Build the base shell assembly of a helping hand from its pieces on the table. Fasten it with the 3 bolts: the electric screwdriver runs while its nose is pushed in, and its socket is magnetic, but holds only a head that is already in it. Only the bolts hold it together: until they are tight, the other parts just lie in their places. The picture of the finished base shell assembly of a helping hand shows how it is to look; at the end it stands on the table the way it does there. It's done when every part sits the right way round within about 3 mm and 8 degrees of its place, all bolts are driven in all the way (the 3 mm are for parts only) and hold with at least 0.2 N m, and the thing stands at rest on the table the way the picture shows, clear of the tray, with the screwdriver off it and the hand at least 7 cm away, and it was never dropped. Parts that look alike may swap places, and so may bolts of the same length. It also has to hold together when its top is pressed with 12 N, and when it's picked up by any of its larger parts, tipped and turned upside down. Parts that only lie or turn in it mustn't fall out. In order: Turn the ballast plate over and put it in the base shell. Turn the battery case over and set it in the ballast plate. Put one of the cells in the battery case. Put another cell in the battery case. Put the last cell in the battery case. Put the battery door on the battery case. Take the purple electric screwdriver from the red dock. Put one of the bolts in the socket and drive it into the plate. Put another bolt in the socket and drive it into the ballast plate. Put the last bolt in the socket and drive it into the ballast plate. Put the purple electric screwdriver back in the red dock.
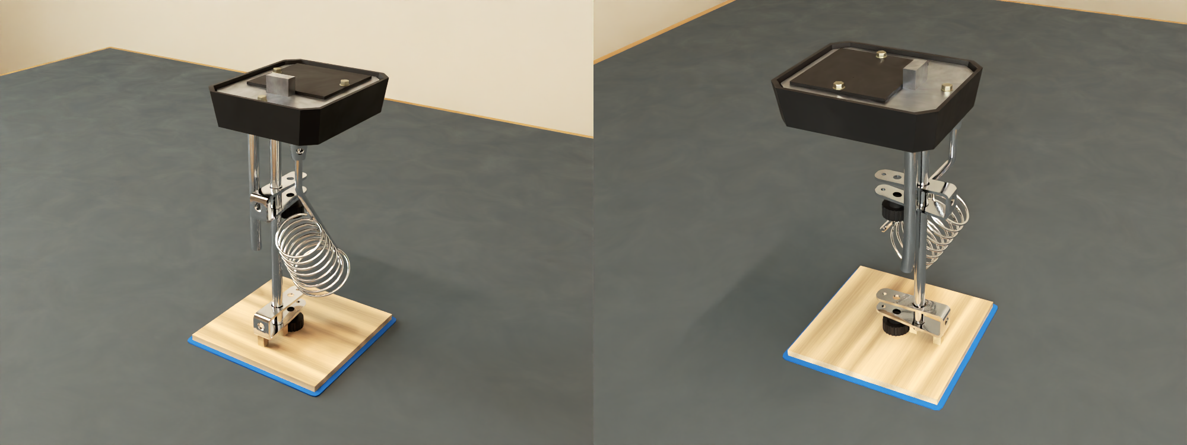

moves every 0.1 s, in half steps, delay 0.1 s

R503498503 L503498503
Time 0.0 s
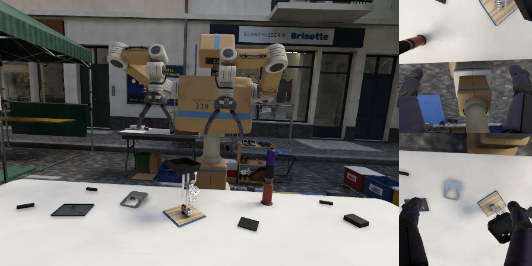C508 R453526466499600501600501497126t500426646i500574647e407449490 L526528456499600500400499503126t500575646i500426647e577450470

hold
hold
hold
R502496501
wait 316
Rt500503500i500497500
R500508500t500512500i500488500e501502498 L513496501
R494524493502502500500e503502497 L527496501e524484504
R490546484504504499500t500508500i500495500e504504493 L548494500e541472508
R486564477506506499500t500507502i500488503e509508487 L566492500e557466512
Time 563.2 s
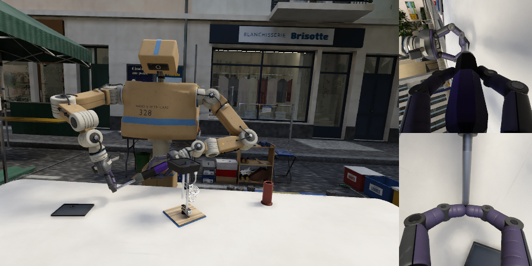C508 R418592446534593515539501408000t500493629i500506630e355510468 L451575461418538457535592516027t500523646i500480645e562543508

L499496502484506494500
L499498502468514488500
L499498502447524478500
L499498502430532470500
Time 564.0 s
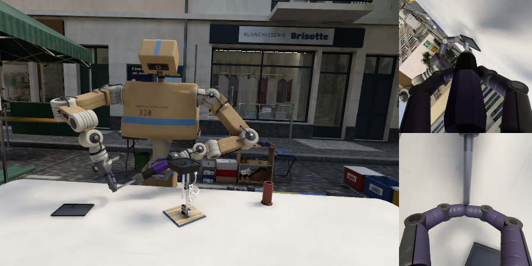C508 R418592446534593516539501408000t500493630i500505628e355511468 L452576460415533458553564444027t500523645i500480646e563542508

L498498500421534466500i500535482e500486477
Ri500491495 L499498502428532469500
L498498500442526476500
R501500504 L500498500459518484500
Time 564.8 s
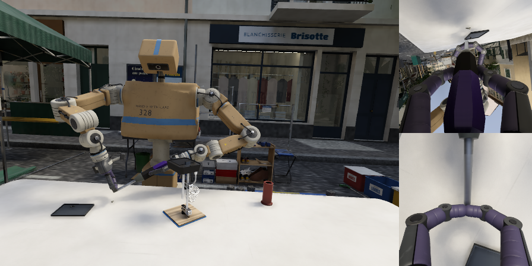C508 R418592446534593516539501408000t500495629i500505629e355511468 L452576460412531464533485407027t500523645i500479646e564538503

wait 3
Rt500501498i500497497
Rt500494500i500505500
Rt500490501i500510501
R499498502t500491502
Rt500494501
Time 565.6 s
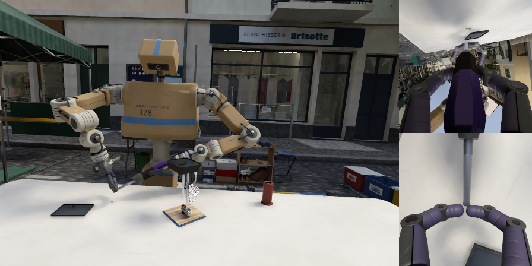C508 R418592446534593516539501408006t500488630i500511630e355511468 L452576460412531464533485407027t500523645i500479646e564538503

Rt500498500i500504501
Ri500501501
hold
hold
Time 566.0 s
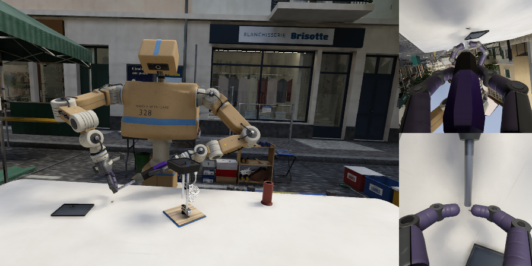C508 R418592446534593516539501408014t500484630i500515631e355511468 L452576460412531464533485407027t500523645i500479646e564538503

hold
hold
hold
hold
hold
hold
hold
hold
hold
hold
hold
hold
hold
hold
hold
hold
hold
hold
hold
hold
Li500536481
hold
hold
Lt500474489
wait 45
Lt500475489
hold
hold
hold
hold
hold
hold
hold
hold
hold
hold
hold
hold
hold
hold
hold
hold
hold
hold
hold
hold
hold
Li500537480
hold
hold
hold
hold
hold
hold
hold
hold
hold
hold
hold
hold
hold
hold
hold
hold
hold
hold
hold
hold
hold
hold
hold
hold
hold
hold
hold
hold
hold
hold
Lt500475490
hold
hold
hold
hold
hold
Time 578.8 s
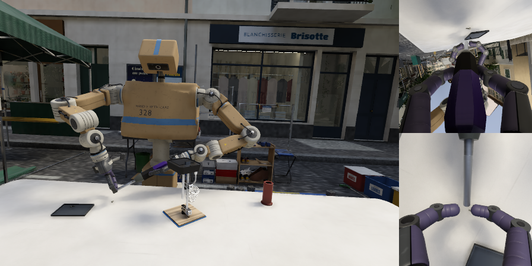C508 R418592446534593516539501408014t500484630i500515631e355511468 L452576460412531464533485407027t500523645i500480646e564538503

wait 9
R494488500 L503494503
R489474497t500503500i500497499 L505492505
R484464494498494500500t500502499i500496498e491470496 L512490507500498502500
R480460493496486499500t500504498i500493496e490458494 L519490510505498503500
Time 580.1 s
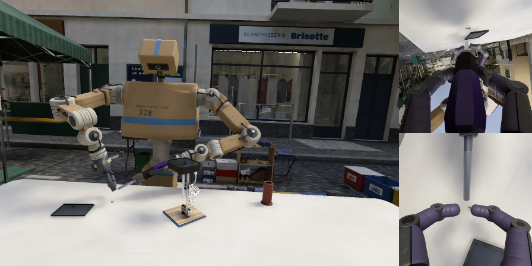C508 R417589446534593515539501408012t500485630i500514631e354510468 L453575460412531464534485407027t500523645i500480646e565538503

R483466496491474498500t500506497i500490495e492456494 L525492508514496505500
R487478497485462498500t500506497 L528492505525492508500
R491488498481450497500t500498502i500504503 L532496502539486515500
R498496500481442497500t500496503 L532496498550482518500
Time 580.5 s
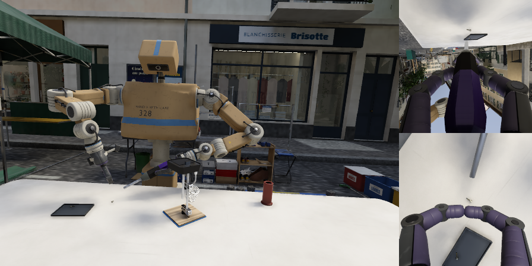C508 R413583444532594514559492420000t500491627i500505626e352502467 L459574461412531464539501408027t500523645i500480646e569535506

R501504504481440497500 L532498496554482519500
R501506504479440497500 L534498495557480521500
R501506504479440497500e515484494 L534498495559478522500
R503504503481440497500 L534498495557480522500t500474489
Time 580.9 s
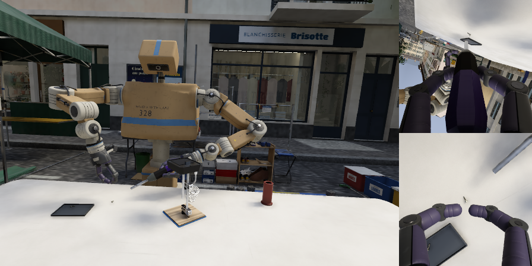C508 R414585444527595513588481456008t500487630i500512630e353499466 L466575460413533464548544424027t500523646i500480646e573531508

R500502502481440497500 L534498495557480521500
R499504502481440499500 L534498497556480519500
R500504502481438499500 L532496498559478520500
R501504504483440498500 L532498496557478521500
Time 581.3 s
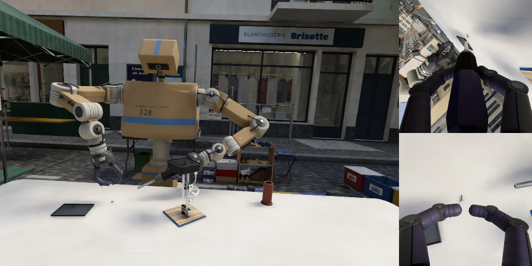C508 R414586444523597511597476503009t500487630i500512631e356496465 L474575460413535465548578459027t500524646i500480646e577526511

R501504504485438498500 L530498496554480519500
R501504504483438498500 L528498495548482517500
R499504502484438500500 L522496496538486513500
R499504502485438500500 L515496500527490510500
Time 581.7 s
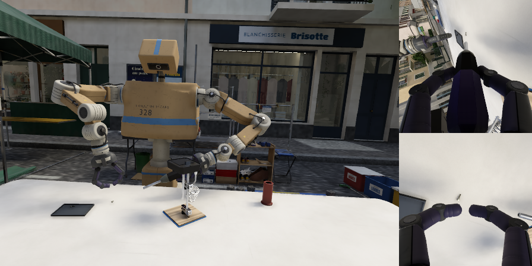C508 R414588444520598509584478549009t500487630i500512631e359494465 L480576459413536467539592499027t500524646i500480645e579523513

R500504502485438500500 L506496500514494505500
R500504502485436500500
R501504504487438499500
R499504504487438499500 L499496502500500500500
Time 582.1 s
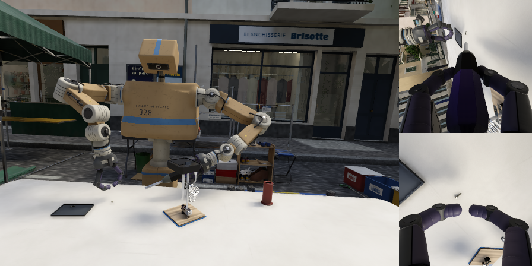C508 R415589444516598508551485585009t500487630i500512631e362492464 L482576458413537467536593509027t500524646i500480646e580522514

R499504502488438501500
R500504502488438501500
R501504504488438501500
R499504504490438501500
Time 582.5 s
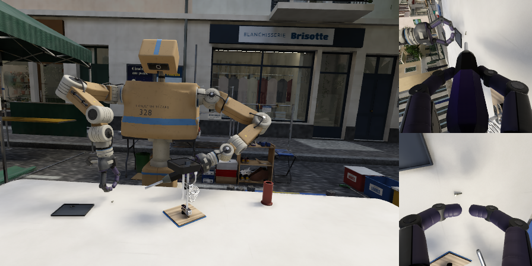C508 R415591444512599506507494600009t500487630i500512631e366490463 L482576459413537467536593509027t500524646i500480646e580522514

R500504502490436501500e526486497
R500504502490438501500
R500506502490438502500e514506498
R501506504492438502500 Le504504493
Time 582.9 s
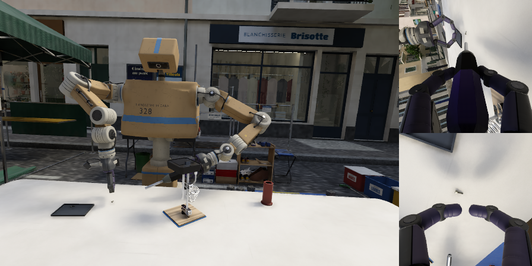C508 R416592444509600503460501592009t500487630i500512631e371487463 L482576459413537467536593509027t500524646i500480646e579521514

R500502502492438502500 Li500535481
R500502500492436502500e520498499
R499506504495436503500e514512498
R499504504495438503500
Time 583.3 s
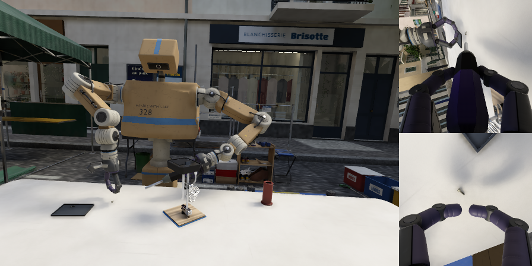C508 R416594444506600502418504557009t500487630i500512631e374488463 L482575458413536467535593509027t500524646i500480646e580521513

R499506504495438503500e512510499
R500502502495436503500
R500504502497442503500e516506500
R500502502497446503500e513508501
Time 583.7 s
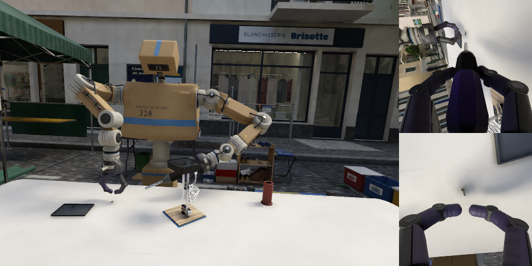C508 R416595444503600500402503519009t500487630i500512631e376489463 L482576459413537467536593509027t500524646i500480646e580521513

R499502502497458503500 Le498502499
R499502502499472502500
R499500504500484502500
R499496502498494500500
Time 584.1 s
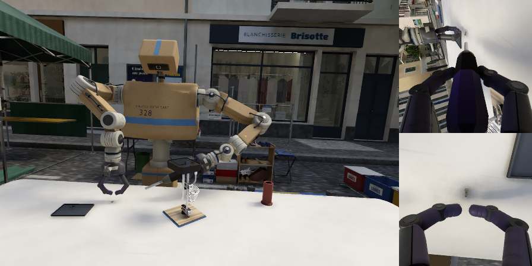C508 R417596444501600500400501491009t500487630i500512631e378490463 L482576459413537467536593509027t500524646i500480646e580522513

R499498502
L499496502
hold
hold
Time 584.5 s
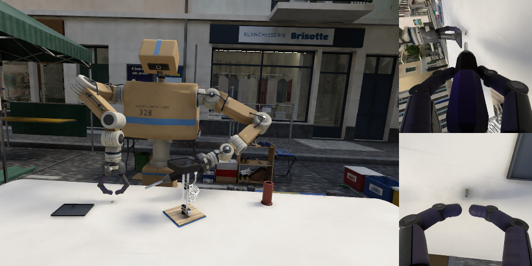C508 R417596444501600499401501490009t500487630i500512631e379489463 L482576459413537467536593509027t500524646i500480646e580521513

hold
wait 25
R498500500500504500500
R498504499500508500500
R497508497500514498500
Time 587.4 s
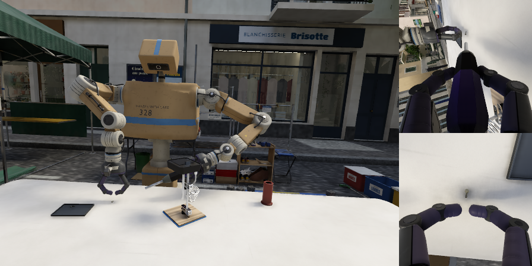C508 R417597444501600499400501492009t500487630i500512631e379490463 L482576459413537467536593509027t500524646i500480646e580521513

R497512495500518498500
R496514493500518500500
R497514495500516500500
R498512499500510500500
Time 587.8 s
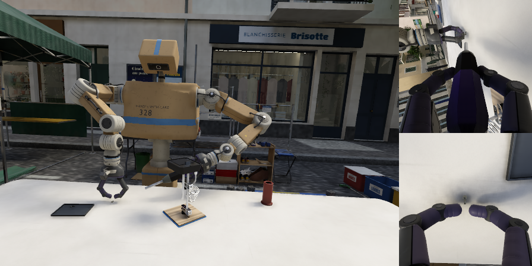C508 R416600442501600499400501505009t500487630i500512631e379493463 L482576458413537467536593509027t500524646i500480646e580521513

R498508500500506498500
hold
hold
R499498502
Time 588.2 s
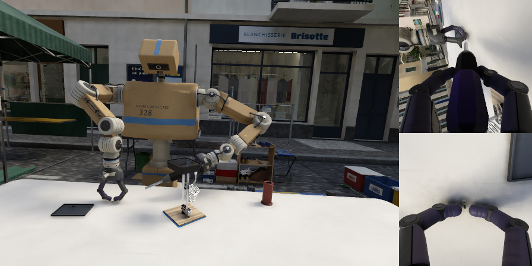C508 R416602442502600499400502509009t500487630i500512631e379495463 L482576459413537467536593509027t500524646i500480646e580521513

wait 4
R499500502499500502500
hold
R499502502
R499502502
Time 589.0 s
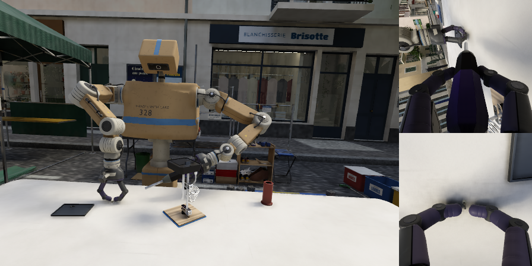C508 R416602442501600499400501509009t500487630i500512631e380495463 L482576459413537467536593509027t500524646i500480646e580521513

R499502502
hold
R499502502
Re498516500
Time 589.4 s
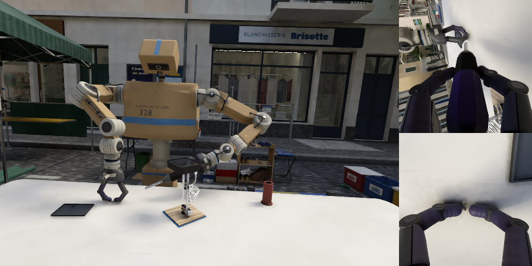C508 R416603442501600499400501509009t500487630i500512631e380496463 L482576459413537467536593509027t500524646i500480646e580521513

R499498502e502502501
hold
hold
hold
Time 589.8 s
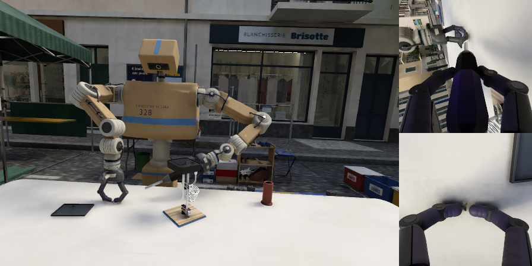C508 R416603442501600499400501509008t500487630i500512630e380496463 L482576458413537467536593509027t500524646i500480646e580521513

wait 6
R498502500t500502501i500498501
Rt500502499i500498499
R498504500t500504498i500494497
Rt500504498i500494497
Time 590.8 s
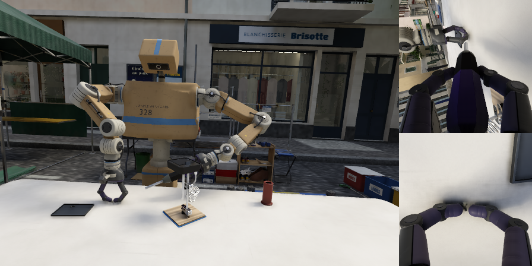C508 R417603442501600499400501509006t500488629i500511630e380496463 L482576459413537467536593509027t500524646i500480646e580521513

R497504503
hold
Ri500498500
Rt500501501i500499501
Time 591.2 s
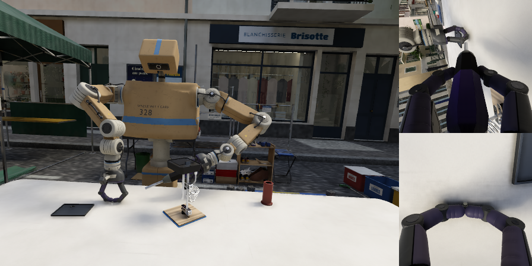C508 R417604442501600499400501509000t500491627i500507628e380497463 L482576458413537467536593509027t500524646i500480646e580521513

Ri500499500
Rt500502501i500498500
Ri500499500
hold
Ri500498499
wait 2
R495500503
hold
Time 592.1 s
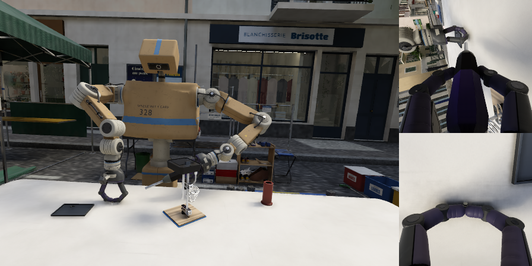C508 R417604442501600499400501509000t500492628i500507628e380497463 L482576459413537467536593509027t500524646i500480646e580521513

R495498503t500502500
R495496503t500503499i500497499
R497494503i500496498
R499490502t500504498i500494497
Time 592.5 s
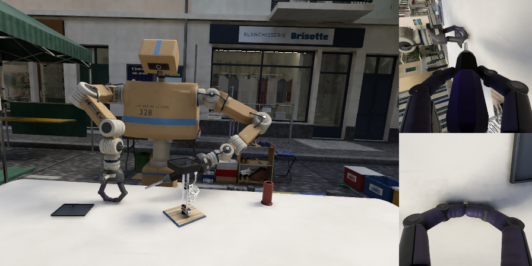C508 R416603442501600499400501509000t500492629i500507629e380496463 L482576458413537467536593509027t500524646i500480646e580521513

R499486502i500493496
R498482500t500505498i500492496
R500478500t500505497i500491495
R499484502t500506497
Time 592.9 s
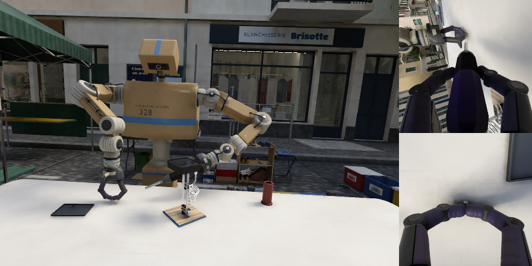C508 R416600442501600499400501509000t500493629i500507629e379495463 L482576459413537467536593509027t500524646i500480646e580521513

R499492502i500490494
hold
hold
hold
hold
hold
hold
hold
hold
hold
hold
hold
hold
hold
hold
hold
hold
hold
hold
hold
hold
hold
hold
hold
hold
hold
hold
hold
hold
Ri500490493
hold
Li500535482
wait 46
Ri500489493
hold
Lt500473488
hold
hold
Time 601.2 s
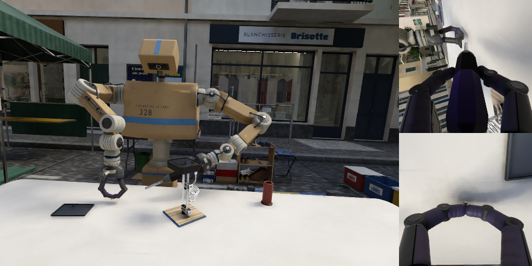C508 R417599442501600499400501509000t500493629i500506630e379493463 L482576459413537467536593509027t500524646i500480646e580521513

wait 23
Rt500505497
hold
hold
R497490503500502500500
R497484503500506500500
R497482503500516500500
R497482503500524500500
R494486501500534500500i500489492
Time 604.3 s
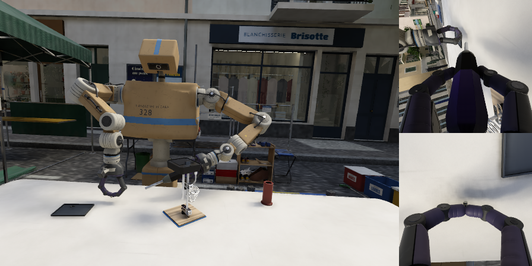C508 R416597442500600499401501515000t500493629i500506630e378492463 L482576459413537467536593509027t500524646i500480646e580521513

R494490500500542500500
R494494501500546500500
R494496501500546500500
R492496502500546500500
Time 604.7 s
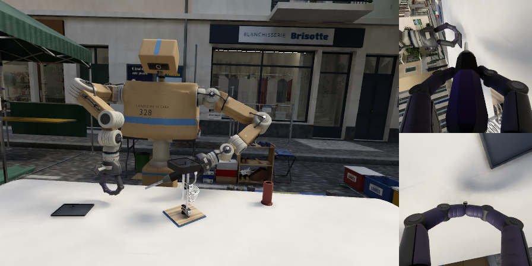C508 R415595441500600499412501547000t500493629i500506630e376493463 L482576458413537467536593509027t500524646i500480646e580521513

R494494500500546500500
R492496502500548500500
R494496501500546500500
R494496501500546500500
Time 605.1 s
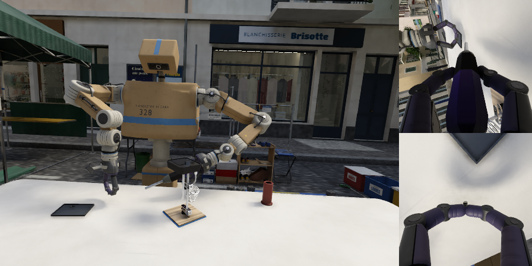C508 R414595441500600499431500572000t500493629i500506630e374495463 L482576459413537467536593509027t500524646i500480646e580521513

R494496501498546500500
R494496501498546500500
R494496501500546498500
R492494500500546498500
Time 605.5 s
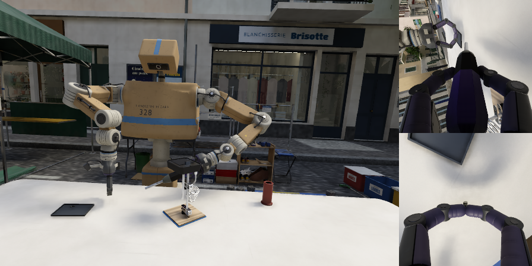C508 R413594441499600499460501592000t500493629i500506630e372497463 L482576459413537467536593509027t500524646i500480646e580521513

R492494500500546500500
R494496501500546500500
R496496501500548500500
R492496502500546500500
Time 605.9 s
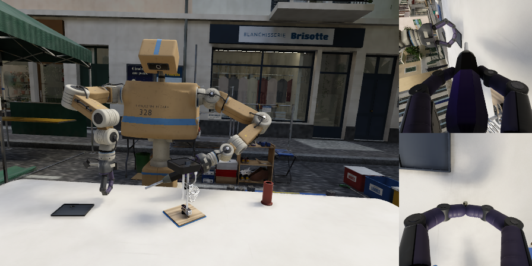C508 R412594440499600499494501600000t500493629i500506630e370499463 L482576459413537467536593509027t500524646i500480646e580521513

R494496501500546500500
R494496501500546500500
R494496501500548500500
R494496501500548500500e498496499
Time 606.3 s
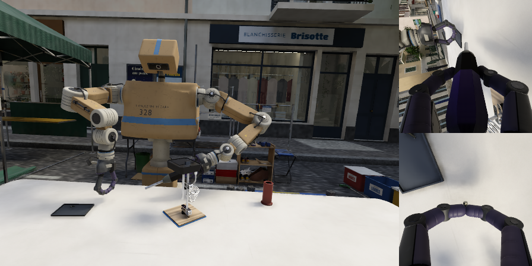C508 R411593440499600499530501595000t500493629i500506630e369501463 L482576459413537467536593509027t500524646i500480646e580521513

R492494502500546500500e500488498
R494494501500546500500
R494494501500548500500
R492498502500546500500e498500500
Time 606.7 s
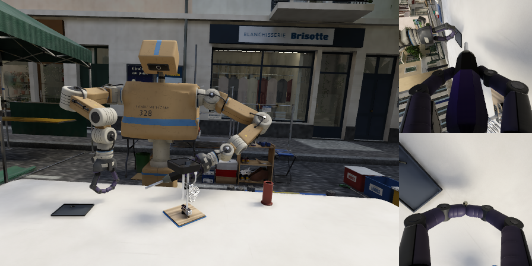C508 R410593440499600500561501579000t500493629i500506630e368500463 L482575458413537467536593509027t500524646i500480646e580521513

R492496502500546500500e500490500
R494494501500546500500
R494494501500546498500
R494496501500546500500e496502501
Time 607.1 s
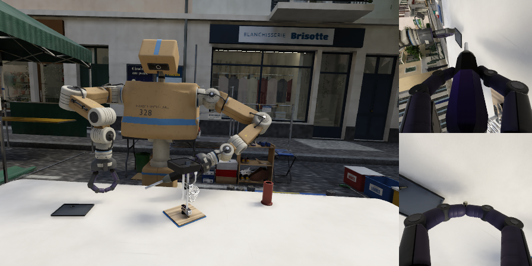C508 R408592440498600501585501552000t500493629i500506630e367499463 L482575458413537467536593509027t500524646i500480646e580521513

R494496501500546500500e502490500
R494496501500548500500
R494494500500546500500
R494496501500546500500e498502500
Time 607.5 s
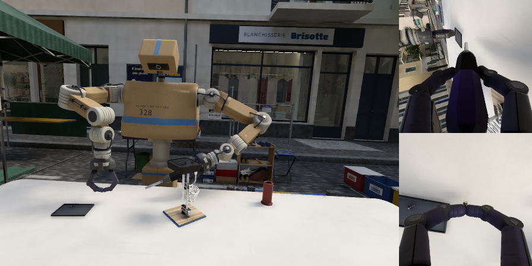C508 R407592440499600501598501519000t500493629i500506630e366499464 L482575458413537467536593509027t500524646i500480646e580521513

R494496501498546500500e500492498
R492496502498546500500
R492494502500546500500
R494494500502546500500e500498502
